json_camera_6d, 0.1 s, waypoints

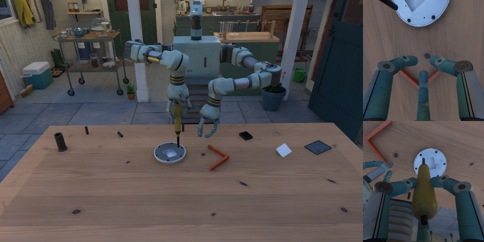R -17 -29 1094, 0 85 53, -97 -13 22, 24, tips 0 -19 145, 18 11 145, -17 10 145. L 104 61 1204, -27 91 32, -35 -40 85, 25, tips 0 21 147, 18 -10 146, -18 -10 147. Base. Camera 1545, -1 -86 -51
{"right": {"position": [-0.017, -0.029, 1.094], "rotation": [-0.257, 0.509, -0.821, -0.966, -0.135, 0.219], "gripper": 0.024, "thumb": [0.000, -0.019, 0.145], "index": [0.018, 0.011, 0.145], "middle": [-0.017, 0.010, 0.145]}, "left": {"position": [0.104, 0.061, 1.204], "rotation": [-0.895, -0.120, -0.429, -0.351, -0.403, 0.845], "gripper": 0.025, "thumb": [0.000, 0.021, 0.147], "index": [0.018, -0.010, 0.146], "middle": [-0.018, -0.010, 0.147]}, "base": [0.000, 0.000, 0.000]}

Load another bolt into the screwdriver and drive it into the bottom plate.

{"right": {"position": [-0.019, -0.031, 1.093], "rotation": [-0.257, 0.500, -0.827, -0.966, -0.124, 0.225], "gripper": 0.010, "thumb": [0.002, 0.009, 0.129], "index": [-0.016, -0.012, 0.117], "middle": [0.011, -0.008, 0.125]}, "left": {"position": [0.104, 0.061, 1.204], "rotation": [-0.896, -0.123, -0.427, -0.350, -0.398, 0.848], "gripper": 0.025, "thumb": [0.000, 0.020, 0.146], "index": [0.018, -0.011, 0.147], "middle": [-0.019, -0.011, 0.147]}, "base": [0.000, 0.064, 0.001]}
